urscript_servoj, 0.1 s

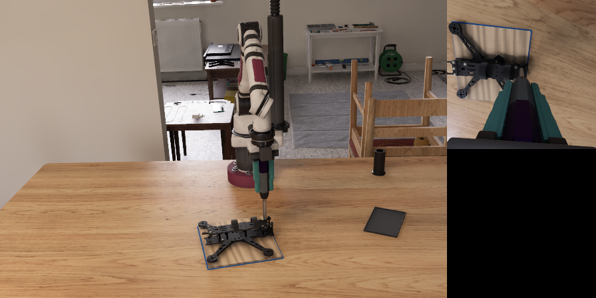R joints -9 24 104 -16 60 -23, 384 58 158, 0 0 -100, -26 96 0, 28. Camera 1703 94 830, -92 -10 -38, -9 99 -6
servoj([-0.1493, 0.4217, 1.8189, -0.2831, 1.0514, -0.4008])
rq_move(166)

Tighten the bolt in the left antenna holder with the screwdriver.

servoj([-0.1480, 0.4248, 1.8253, -0.2757, 1.0375, -0.4002])
rq_move(255)
